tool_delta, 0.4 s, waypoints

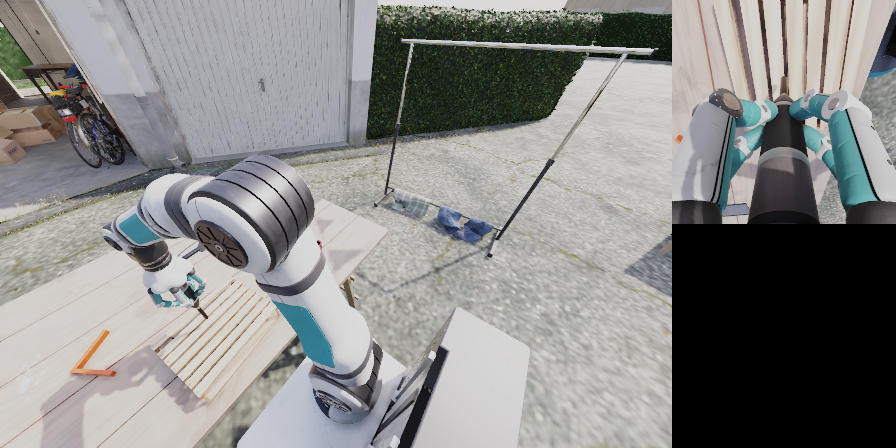R -419 574 334, 1 100 0, 3 0 -100, 28, tips 0 -23 145, 22 -8 145, 13 17 144, -13 17 144, -21 -8 145. Base. Head -52 42. Camera 1590, 0 67 74, 100 0 0

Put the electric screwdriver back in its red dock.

R613387495501500506485t497530479i464509473m481473477r521470472l540511465 B500500500
